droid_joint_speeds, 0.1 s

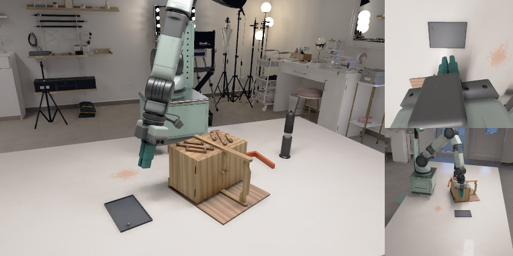R joints 1 39 -22 125 11 7 40, 391 -217 141, 12 -27 -96, -92 -39 -1, 6. Camera 1160 -374 549, -87 35 -35, 37 93 2

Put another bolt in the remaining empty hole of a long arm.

[-1.52, -0.32, -0.92, 0.30, -0.60, 0.37, 1.41, 1.00]
